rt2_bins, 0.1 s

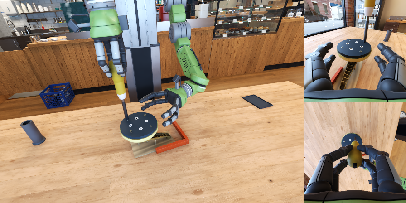R 568 -107 300, -1 1 -100, -99 13 1, 8, tips 19 -12 145, 18 12 144, -18 11 144, -18 -12 144. L 555 -10 134, 49 -86 -11, -87 -50 0, 110, tips 19 63 147, 18 -63 147, -18 -62 147, -18 62 147. Base. Camera 971 -53 437, -84 8 -53, 14 99 -7

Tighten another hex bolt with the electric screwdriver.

0 128 128 128 128 128 128 255 128 128 128 128 128 129 128 128 128 128 128 128 128 128 128 128 128 128 34 128 128 128 128 128 128 128 128 128 128 128 128 128 128 128
